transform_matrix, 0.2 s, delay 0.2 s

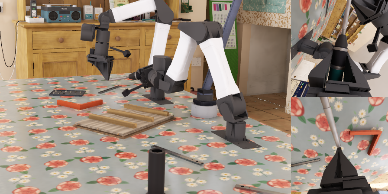R 281 -328 103, 12 3 -99, 75 66 11, 1. L 180 -218 128, -21 -98 3, 32 -3 95, 34. Camera 938 1542 473, -40 -89 -22, -92 40 2
right matrix: -0.655 0.746 0.120 0.281 0.753 0.658 0.025 -0.328 -0.060 0.107 -0.992 0.103; gripper: 0.001
left matrix: 0.925 0.317 -0.210 0.180 -0.210 -0.035 -0.977 -0.218 -0.317 0.948 0.034 0.128; gripper: 0.034

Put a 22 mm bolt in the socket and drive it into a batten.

right matrix: -0.656 0.747 0.109 0.281 0.753 0.657 0.028 -0.328 -0.050 0.100 -0.994 0.105; gripper: 0.000
left matrix: 0.927 0.312 -0.210 0.180 -0.211 -0.031 -0.977 -0.218 -0.311 0.950 0.037 0.129; gripper: 0.024
